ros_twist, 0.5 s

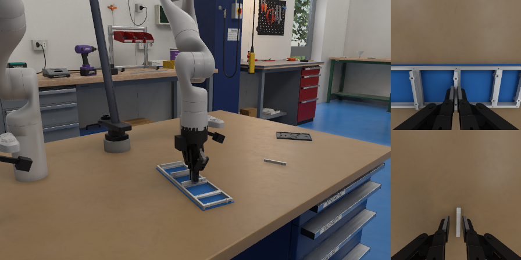R 365 -499 57, 0 0 -100, 100 -9 0, 24. L 445 0 39, 0 0 -100, 97 -24 0, 4. Camera 1093 -584 408, -71 65 -26, 67 74 1

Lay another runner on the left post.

right_twist: {linear: {x: 0.011, y: 0.005, z: -0.033}, angular: {x: 0.00, y: 0.00, z: -0.02}}
right_gripper: {position: 0.024}
left_twist: {linear: {x: 0.000, y: 0.002, z: 0.000}, angular: {x: 0.00, y: 0.00, z: 0.00}}
left_gripper: {position: 0.000}
